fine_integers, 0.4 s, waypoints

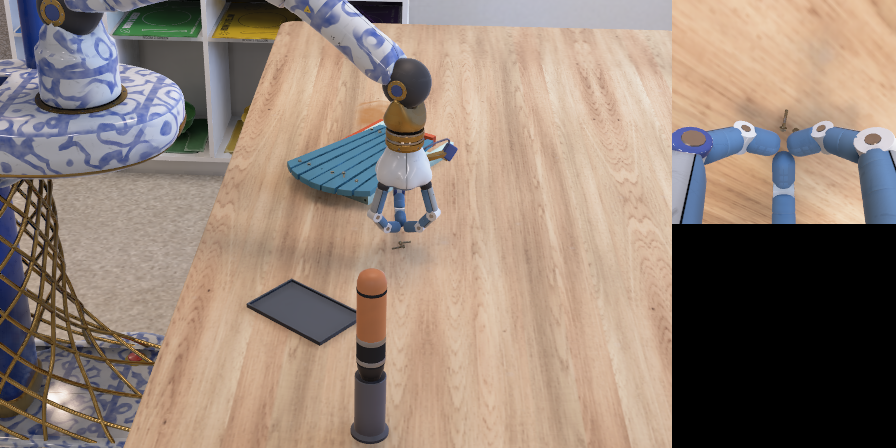R 628 -219 29, 0 0 -100, 12 -99 0, 7, tips 0 -12 133, 10 6 132, -10 5 132. Base. Camera 632 -1795 903, -6 87 -48, 100 7 0
62819,-21863,2886,-31321,-1942,63,744,0,-1226,13266,1000,569,13223,-1001,544,13198,0,0,0

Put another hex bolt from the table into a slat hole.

62802,-21849,2508,-31386,-1880,-53,952,0,-1283,13305,1116,638,13295,-1122,613,13271,3,4,1
